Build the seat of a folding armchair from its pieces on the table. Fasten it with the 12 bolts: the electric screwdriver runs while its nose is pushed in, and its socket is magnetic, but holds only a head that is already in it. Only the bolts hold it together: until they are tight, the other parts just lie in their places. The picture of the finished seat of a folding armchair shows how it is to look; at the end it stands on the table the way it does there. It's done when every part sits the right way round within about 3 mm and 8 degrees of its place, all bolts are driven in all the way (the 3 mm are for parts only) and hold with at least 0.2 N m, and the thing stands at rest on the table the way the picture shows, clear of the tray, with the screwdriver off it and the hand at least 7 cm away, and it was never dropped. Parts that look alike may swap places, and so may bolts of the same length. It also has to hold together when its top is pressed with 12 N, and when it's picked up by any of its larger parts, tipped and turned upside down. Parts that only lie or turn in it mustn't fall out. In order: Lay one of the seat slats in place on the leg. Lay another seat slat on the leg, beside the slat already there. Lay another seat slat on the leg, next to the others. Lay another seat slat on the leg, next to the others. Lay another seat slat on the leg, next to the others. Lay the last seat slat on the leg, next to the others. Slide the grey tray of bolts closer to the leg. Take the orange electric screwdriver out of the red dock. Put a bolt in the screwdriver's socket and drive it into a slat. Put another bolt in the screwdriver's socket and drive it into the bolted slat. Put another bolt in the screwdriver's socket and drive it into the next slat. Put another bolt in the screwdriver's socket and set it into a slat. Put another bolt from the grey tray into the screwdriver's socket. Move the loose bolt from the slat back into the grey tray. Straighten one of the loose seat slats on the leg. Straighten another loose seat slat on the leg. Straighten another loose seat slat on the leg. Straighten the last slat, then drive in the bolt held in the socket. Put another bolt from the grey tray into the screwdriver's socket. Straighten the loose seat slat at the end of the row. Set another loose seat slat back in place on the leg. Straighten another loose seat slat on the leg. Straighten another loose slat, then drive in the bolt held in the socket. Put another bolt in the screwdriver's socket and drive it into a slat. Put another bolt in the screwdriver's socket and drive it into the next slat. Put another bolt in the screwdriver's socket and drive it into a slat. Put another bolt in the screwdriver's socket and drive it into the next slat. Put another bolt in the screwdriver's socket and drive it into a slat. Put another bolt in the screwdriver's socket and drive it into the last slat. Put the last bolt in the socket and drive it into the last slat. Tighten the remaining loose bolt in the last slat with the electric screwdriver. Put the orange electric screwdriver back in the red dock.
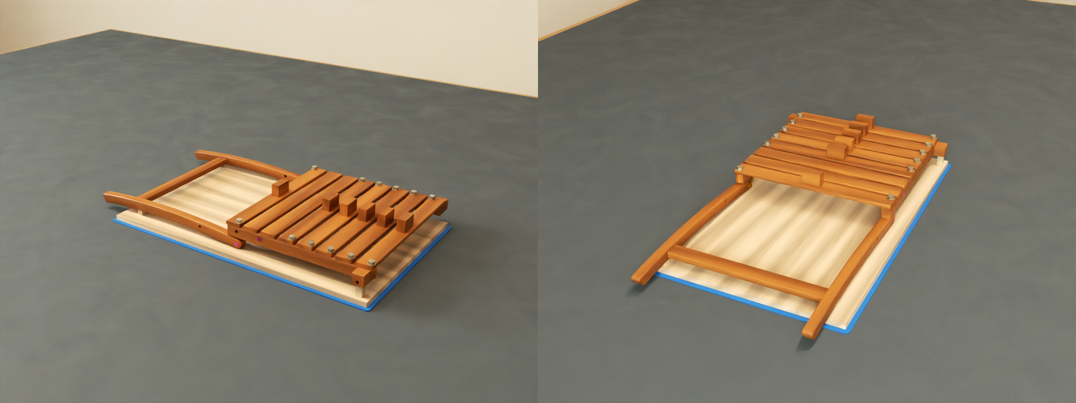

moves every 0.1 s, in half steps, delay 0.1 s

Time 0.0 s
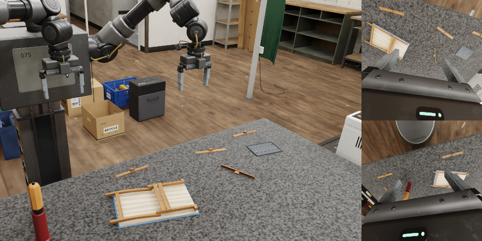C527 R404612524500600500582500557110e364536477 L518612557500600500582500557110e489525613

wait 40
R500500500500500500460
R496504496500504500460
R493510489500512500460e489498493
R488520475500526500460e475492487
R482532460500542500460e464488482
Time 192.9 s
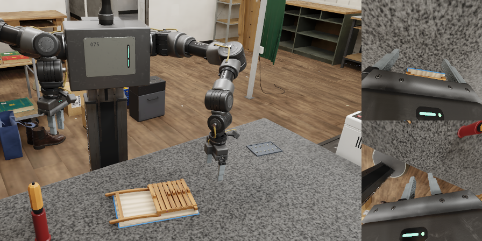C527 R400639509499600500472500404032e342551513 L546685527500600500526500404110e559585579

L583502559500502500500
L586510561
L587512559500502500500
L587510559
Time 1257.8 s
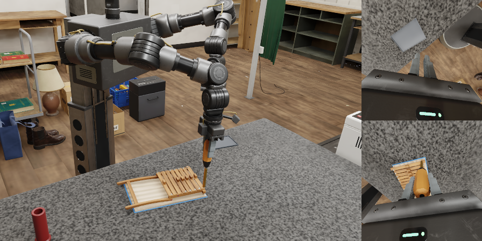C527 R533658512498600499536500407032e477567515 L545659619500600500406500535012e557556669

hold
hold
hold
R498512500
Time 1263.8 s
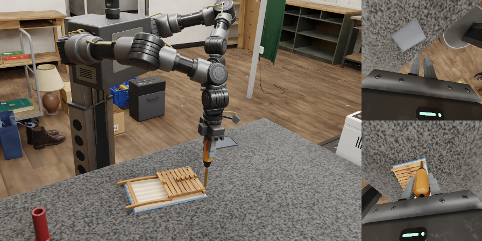C527 R534659512498600498536499407032e477568515 L545659619500600500406500535012e557556669

hold
hold
hold
hold
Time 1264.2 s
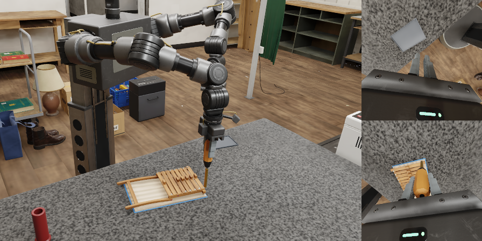C527 R533659512498600497536498407032e477567515 L545659619500600500406500535012e557556669

hold
hold
hold
hold
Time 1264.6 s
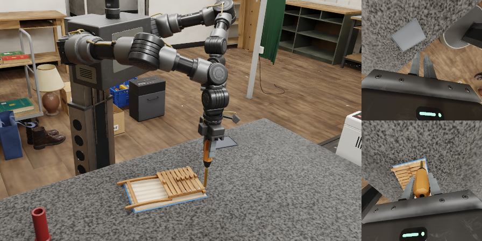C527 R534659512498600497536498407032e477567515 L546659619500600500406500535012e557556669

hold
hold
hold
R498512500
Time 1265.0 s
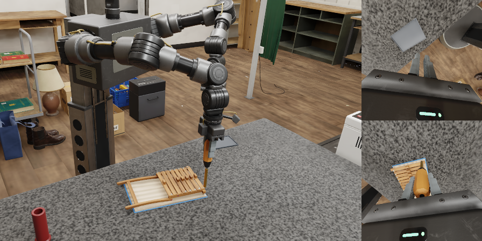C527 R533659512498600498536499407032e477568515 L545659619500600500406500535012e557556669

hold
hold
hold
hold
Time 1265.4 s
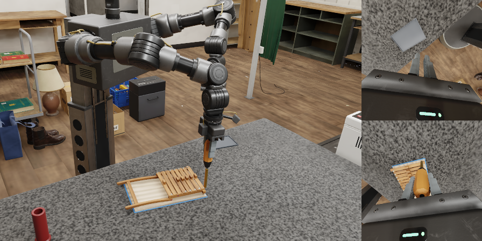C527 R533659511497600497536498407032e477568515 L545659619500600500406500535012e557556669

hold
hold
R496510498
R496492502
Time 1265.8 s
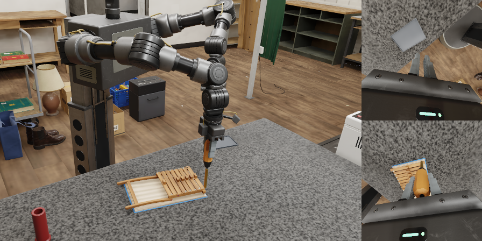C527 R533659512497600497536498407032e477568515 L545659619500600500406500535012e557556669

R500474500
hold
R500494498
R498506500
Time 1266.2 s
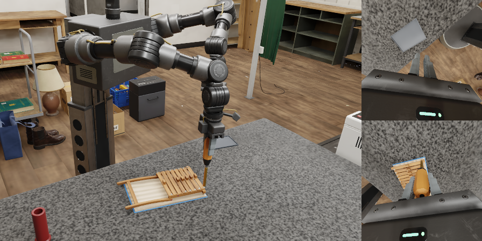C527 R533656512497600499536500407032e476566515 L546659619499600500406499535012e557556669

R500508502
R500508502
R502506502
R500506502
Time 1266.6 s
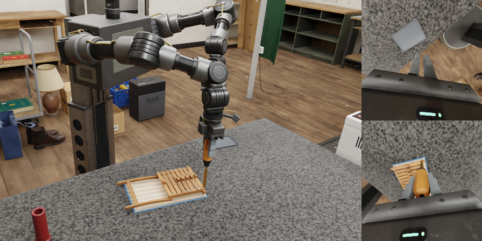C527 R533658512497600499536500407032e476567515 L546659619499600500406500535012e557556669

R498508502
R498512500
R498514500
hold
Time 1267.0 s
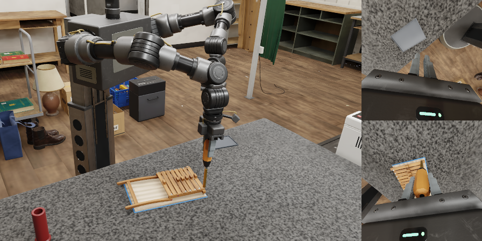C527 R533658512497600498536499407032e477567515 L545659619500600500406500535012e557556669

hold
hold
hold
R498506500
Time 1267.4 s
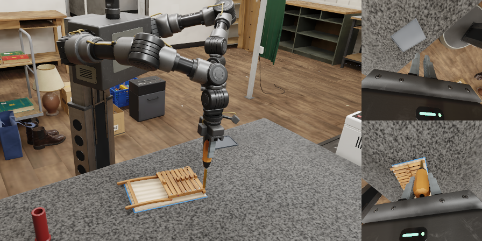C527 R533659512497600498536499407032e477568515 L545659619500600500406500535012e557556669

hold
hold
R500506498
hold
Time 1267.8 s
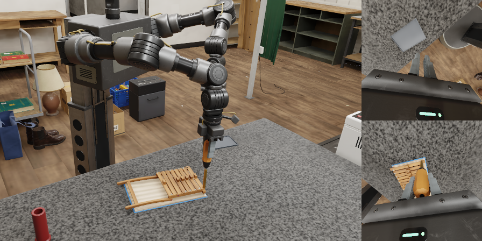C527 R533659512497600498536499407032e476568514 L546659619500600500406500535012e557556669

hold
R500506500
hold
hold
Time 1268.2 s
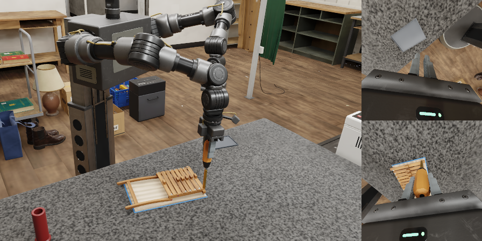C527 R533659512497600499536500407032e477568515 L545659619500600500406500535012e557556669

R500508500
R500508502
hold
hold
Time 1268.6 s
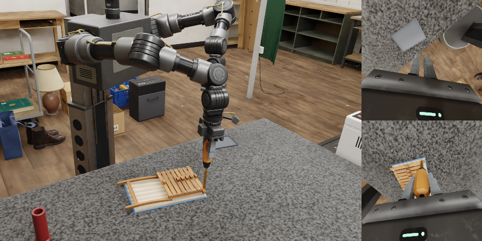C527 R533659512497600498536499407032e477568515 L545659619500600500406500535012e557556669

R500508500
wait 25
R500502500
R502484500
R502470498
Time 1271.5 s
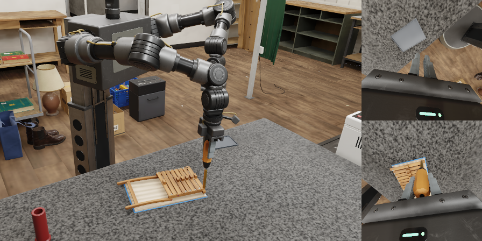C527 R533659512497600498536499407032e477567515 L545659619500600500406500535012e557556669

R502472498
hold
hold
hold
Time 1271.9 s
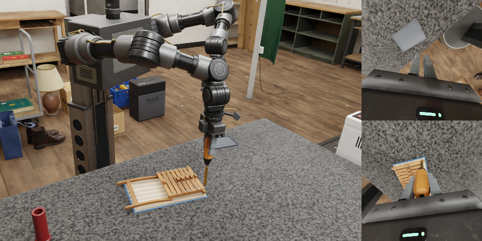C527 R533655512497600499536500407032e476565515 L546659619499600500406500535012e557556669

hold
hold
hold
hold
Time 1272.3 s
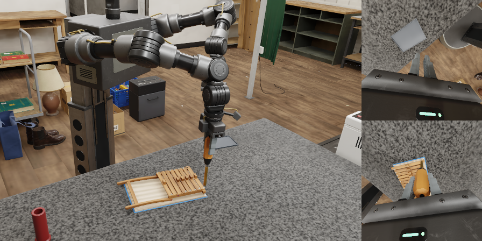C527 R533655512497600499536500407032e476565515 L546659619499600500406499535012e557556669

hold
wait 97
R494490497
R489480489
R477462474
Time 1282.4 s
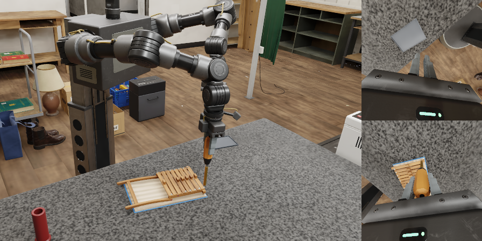C527 R533654511497600499536500407032e475564514 L546659619499600500406499535012e557556669

R464444458
R453434443
R442438434
R435452425
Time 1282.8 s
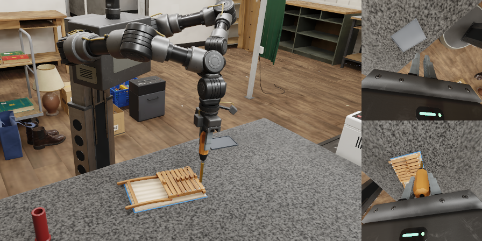C527 R526644502497600499536500407032e466556507 L546659619499600500406499535012e557556669

R432466419
R428476416
R424478420500500498500
R422476420
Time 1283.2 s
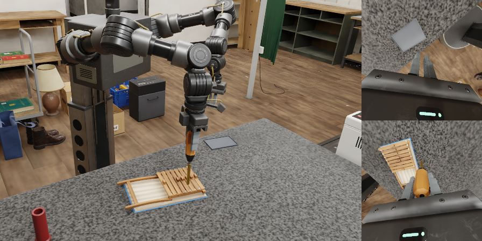C527 R512637486497600499536500407032e453552497 L546659619499600500406499535012e557556669

R423476422
R429478425
R435480427
R448484440
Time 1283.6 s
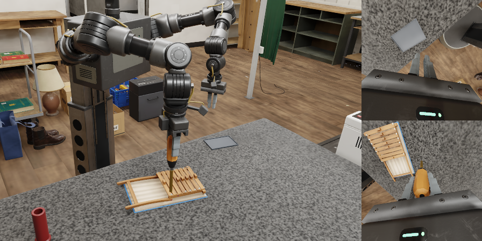C527 R497633470498600499536500407032e440550490 L545659619499600500406500535012e557556669

R462486456500500500500
R478490476
hold
hold
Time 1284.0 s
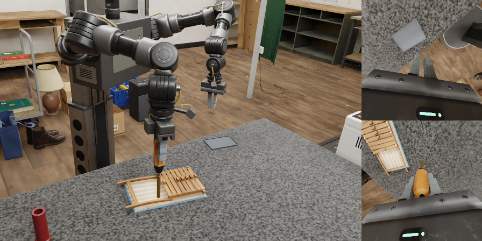C527 R490631462498600499536500407032e437549489 L546659619500600500406500535012e557556669

hold
hold
hold
B500500499
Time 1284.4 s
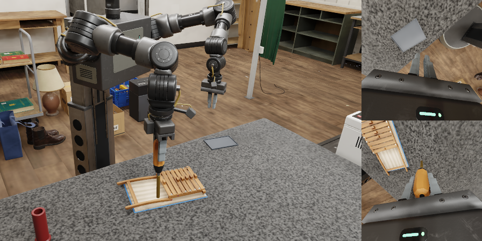C527 R491631462498600499536500407032e437549489 L546659619499600500406499535012e557556669

R492498497500502500500 L498500496 B500500491
R473498491500504500500 L496500481500504500500 B500500477
R444498478500510500500 L492498461500508500500 B500500462
R420500472500512498500 L486498444500512498500 B500500449
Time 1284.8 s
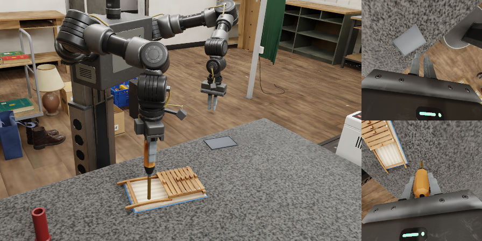C527 R475631457498600499527500404032e423549487 L544659607499600500410499544012e558556657

R414500475500512498500 L480498442500512498500 B500500440
R423498484500512500500e433496491 L479498452500512500500 B500500433
R442496496500510500500 L483498466500510500500 B500500430
R466494503 L492500481 B500500430
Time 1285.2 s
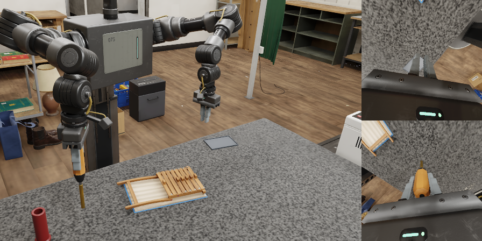C527 R423632447499600500499500400032e380549488 L531659573500600501426499567012e555557620

R483494504 L497500494 B500500433
R504496500 L502498504 B500500440
R526496499500496500500 L511500515498498500500 B500500450
R547496497500494502500 L522500524498494500500 B500500461
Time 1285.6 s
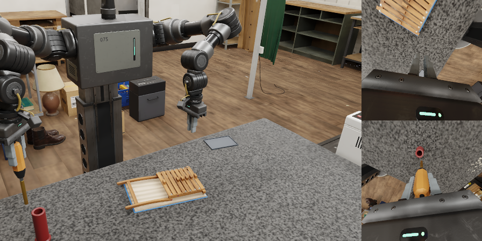C527 R387632450499600500481500402032e353549498 L517659554500600500439500580012e550557595

R565494494500490502500 L531500535500490502500 B500500475
R581496492500488500500 L538500544500488502500
R586496489500488500500 L540502546500488500500
R575496491500490500500 L532502539500488500500
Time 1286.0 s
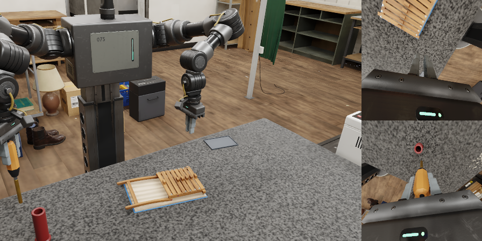C527 R391632450499600500482500402032e355549500 L519659556500600500438500578012e552557594

R547496495498492500500 L519500526
R518498498 L507498513
hold
hold
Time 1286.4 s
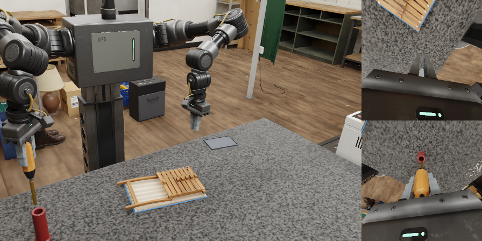C527 R400631449498600500487499401032e365549498 L523659560499600500435500576012e557557599

hold
hold
hold
hold
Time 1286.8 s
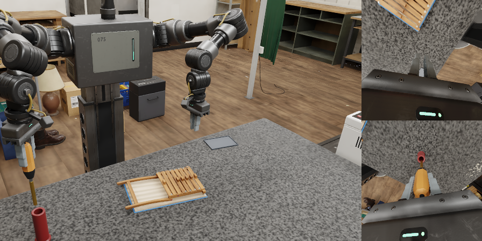C527 R400631449498600500487499401032e365549498 L523659560500600500435500576012e557557600

hold
hold
hold
hold
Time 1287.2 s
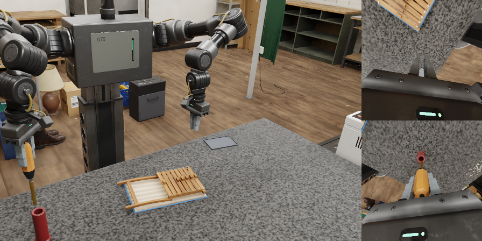C527 R400631449498600500487499401032e365549498 L523659560500600500435500576012e557557599

hold
hold
hold
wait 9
R502504500
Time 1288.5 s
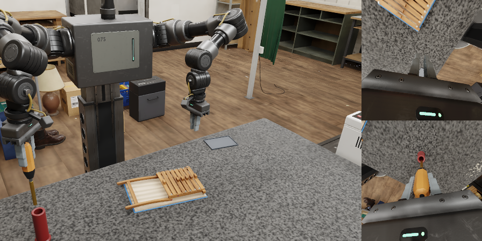C527 R400631449498600500487499401032e365549498 L523659560500600500435500576012e557557599

R504514498
R506534497
R506552497
R504566500
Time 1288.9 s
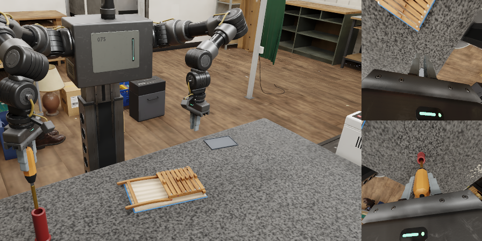C527 R400636448498600500487500401032e366551497 L523659560500600500435500576012e557557599

R502574504
R500574504e491556485
R498572502
R498560500
